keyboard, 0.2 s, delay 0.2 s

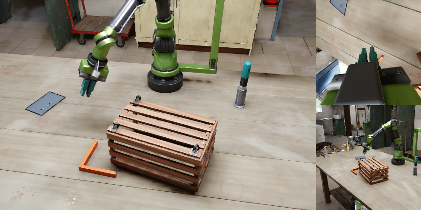R -275 646 922, -41 91 -8, 86 42 28, 11. Camera 805, -1 61 79, 100 1 0

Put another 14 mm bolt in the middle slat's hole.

> a35 f13 w23 k1 e7 l4
